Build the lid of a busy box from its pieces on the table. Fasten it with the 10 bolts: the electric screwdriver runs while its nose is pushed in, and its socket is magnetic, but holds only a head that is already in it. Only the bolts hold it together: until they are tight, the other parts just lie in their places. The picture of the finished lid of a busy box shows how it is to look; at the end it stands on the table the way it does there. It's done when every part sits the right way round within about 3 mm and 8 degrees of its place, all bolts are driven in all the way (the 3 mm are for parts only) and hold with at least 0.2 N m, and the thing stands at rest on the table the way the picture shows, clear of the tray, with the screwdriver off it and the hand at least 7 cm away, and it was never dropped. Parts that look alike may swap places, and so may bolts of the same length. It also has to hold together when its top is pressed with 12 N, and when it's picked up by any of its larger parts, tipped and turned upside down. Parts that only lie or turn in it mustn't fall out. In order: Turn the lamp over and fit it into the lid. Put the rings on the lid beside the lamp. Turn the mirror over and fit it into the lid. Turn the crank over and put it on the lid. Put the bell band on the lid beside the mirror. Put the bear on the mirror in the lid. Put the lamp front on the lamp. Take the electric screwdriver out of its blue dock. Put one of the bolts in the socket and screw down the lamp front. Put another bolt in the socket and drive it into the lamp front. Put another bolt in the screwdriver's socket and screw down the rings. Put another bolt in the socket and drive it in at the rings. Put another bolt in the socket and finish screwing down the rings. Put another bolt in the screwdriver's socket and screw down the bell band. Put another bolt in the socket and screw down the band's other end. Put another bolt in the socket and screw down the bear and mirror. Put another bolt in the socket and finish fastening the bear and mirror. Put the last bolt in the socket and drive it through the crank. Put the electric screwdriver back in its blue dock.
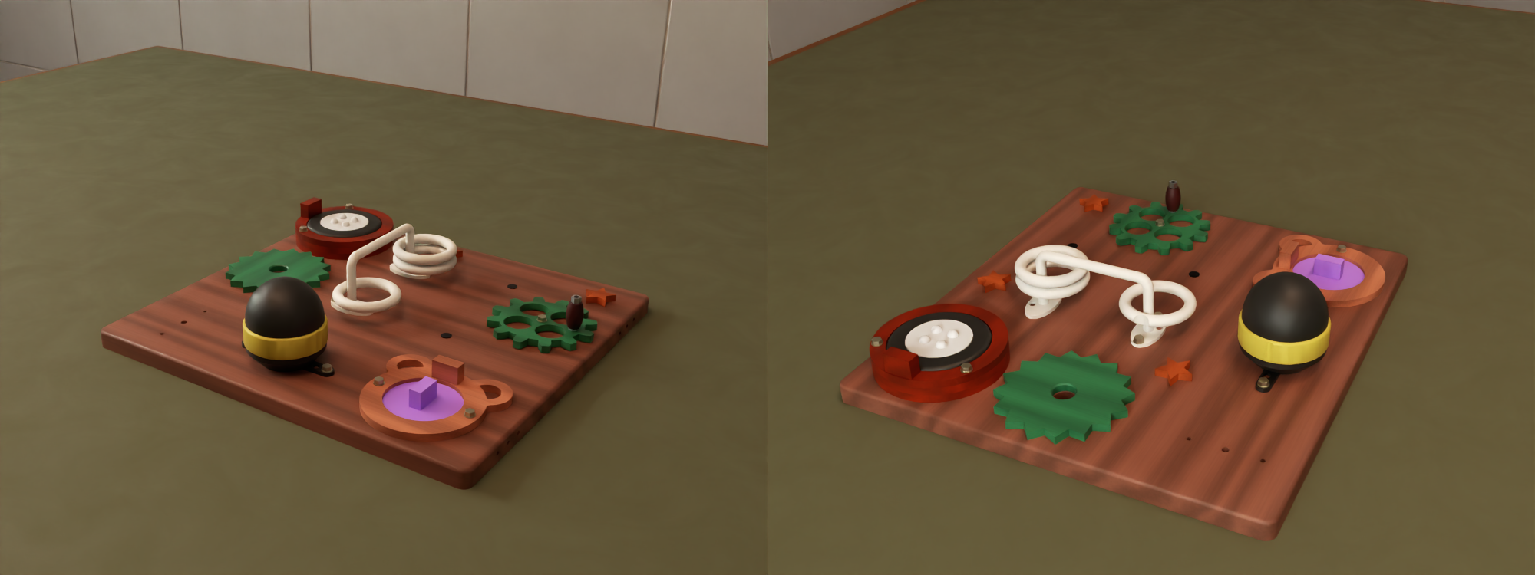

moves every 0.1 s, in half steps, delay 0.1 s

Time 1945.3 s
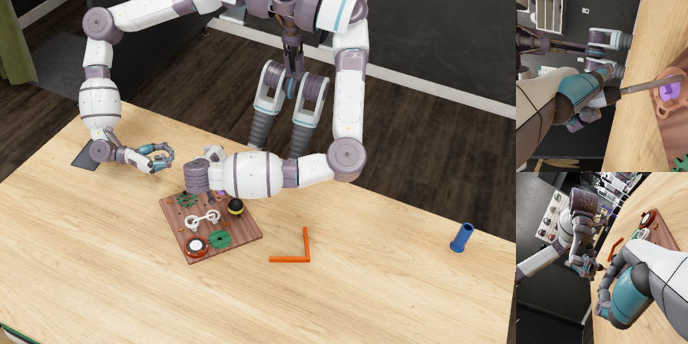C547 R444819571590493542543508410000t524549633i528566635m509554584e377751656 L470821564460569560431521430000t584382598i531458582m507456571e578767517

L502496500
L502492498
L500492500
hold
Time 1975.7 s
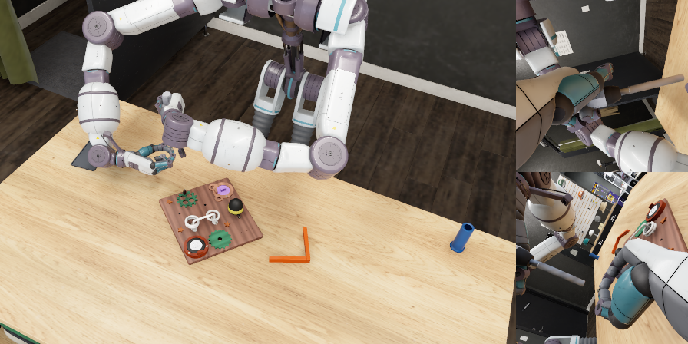C547 R444818572585493552552508415000t524549633i528565635m509554584e378751650 L428775579420535550451511414000t584382598i531458582m507456570e566770520

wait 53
L502500502
L502502502
L502508502500502500500
L500516502500506500500
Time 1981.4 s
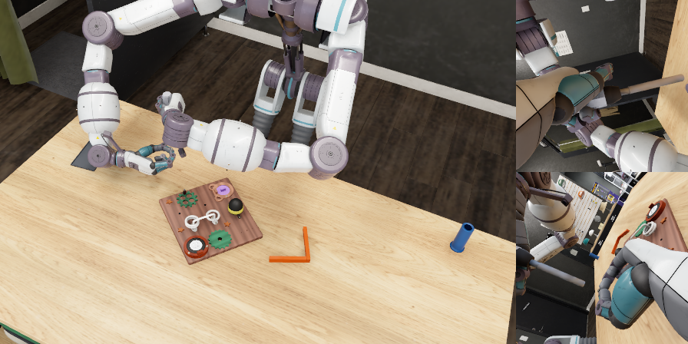C547 R444818572585493552552508415000t524549633i528565635m509554584e378751650 L429775579420535550451511414000t584382598i531458582m507456570e566770521

L500522504498508498500
L500524504498506498500
R500500500 L500522504498504498500
L502518502
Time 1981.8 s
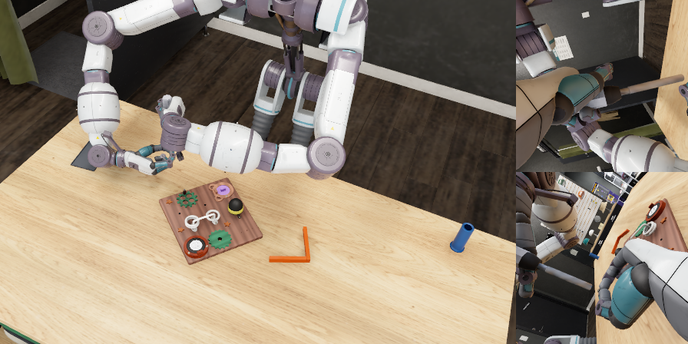C547 R444818572585493552552508415000t524549633i528565635m509554584e378751650 L429779580423535553447511416000t584382598i531458582m507456570e564772522

L502508500
L502504500
hold
L500500500
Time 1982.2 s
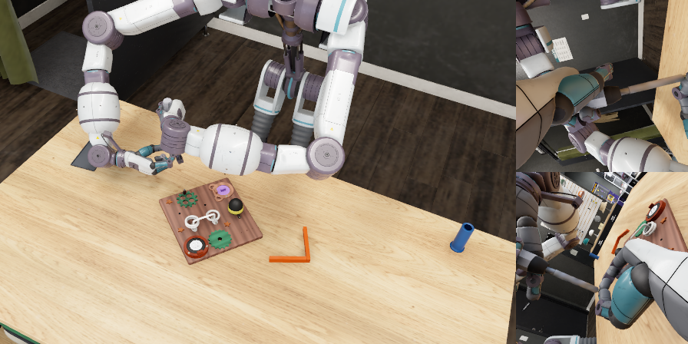C547 R444818572585493552552508415000t524549633i528565635m509554584e378751650 L429782580423535553447511416000t584382598i531458582m507456570e564773522

hold
L502500500
hold
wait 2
L498498502
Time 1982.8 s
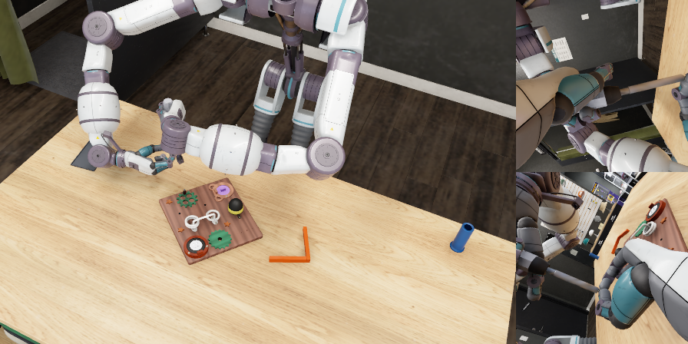C547 R444818572585493552552508415000t524549633i528565635m509554584e378751650 L429782580423535553447511416000t584382598i531458582m507456570e564773522

hold
L498500500
hold
L500502500
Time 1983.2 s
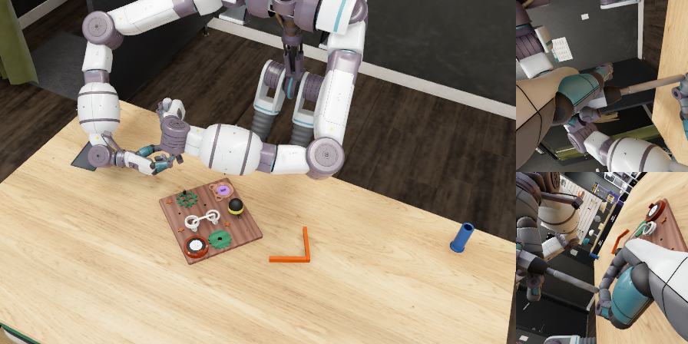C547 R444818572585493552552508415000t523549633i528565635m509554584e378751650 L429782580423535553447511416000t584382598i531458582m507456570e564773522

L502502500
L502502500
L502502500
hold
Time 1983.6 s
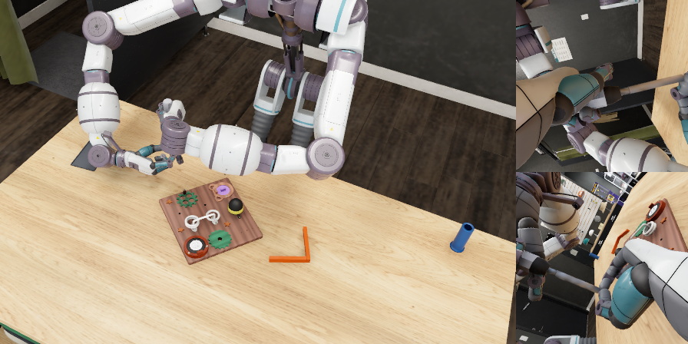C547 R444818572585493552552508415000t523549633i528565635m509554584e378751650 L429782580423535553447511416000t584382598i531458582m507456571e564773522

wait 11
Rt500501500m500500501
hold
hold
hold
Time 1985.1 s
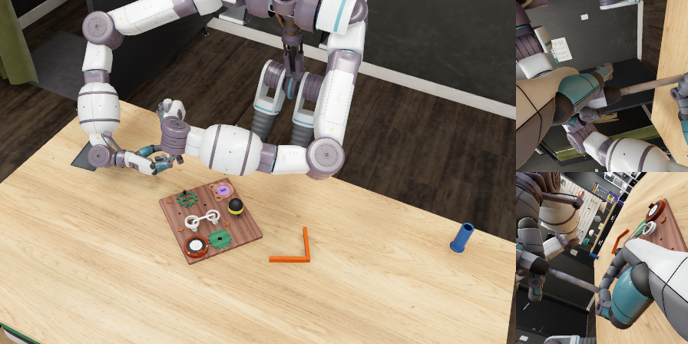C547 R444819572585493552552508415000t523549633i528566636m509554586e378751650 L429782580423536553447510416000t584382598i531458582m507456570e564773522

Rm500500501
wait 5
L500498500
L500496500
Rm500500501 L500492500
L500486500
L500480500
L500476500
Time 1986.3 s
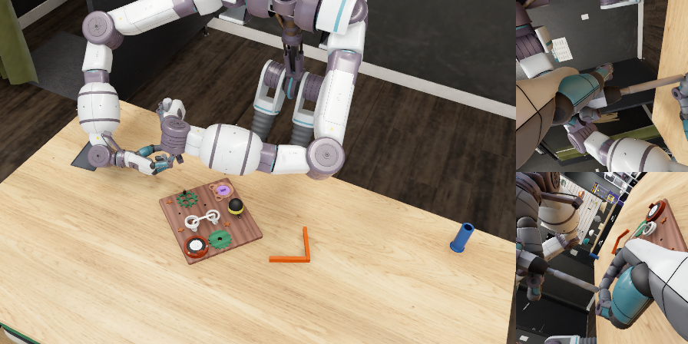C547 R444818572585493552552508415000t523549633i528565635m509554586e378751650 L429781580423535553447511416000t584382598i531458582m507456571e564772522

Rt501501499i500499500 L500474500
Rt501501499 L500472500
L500478500
L500488500
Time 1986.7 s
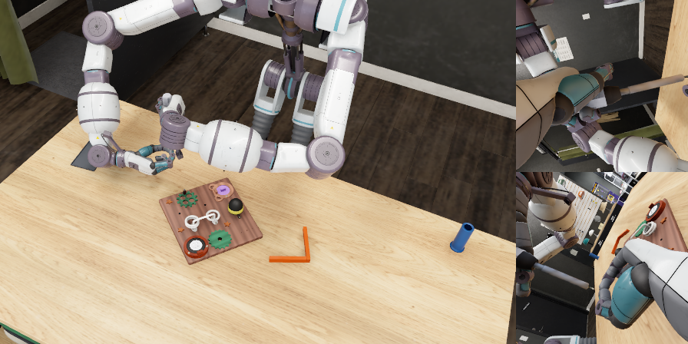C547 R444818572585493552552508415000t524550633i528564635m509554587e378751650 L429775580423535553447511416000t584382598i531458582m507456571e563770521

hold
hold
hold
hold
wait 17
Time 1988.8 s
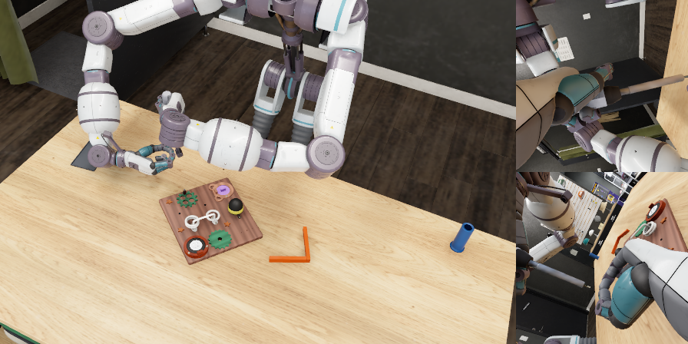C547 R444818572585493552552508415000t524549633i528564635m509554587e378751650 L429775580423535553447511416000t584382598i531458582m507456571e563770521

hold
hold
hold
hold
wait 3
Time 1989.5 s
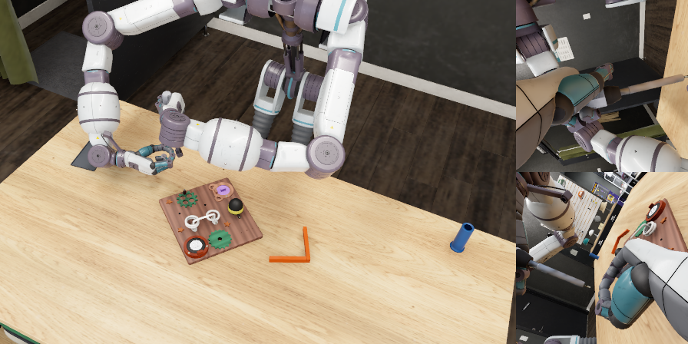C547 R444818572585493552552508415000t524549633i528564635m509554587e378751650 L429775580423535553447511416000t584382598i531458582m507456571e563770521

hold
hold
hold
hold
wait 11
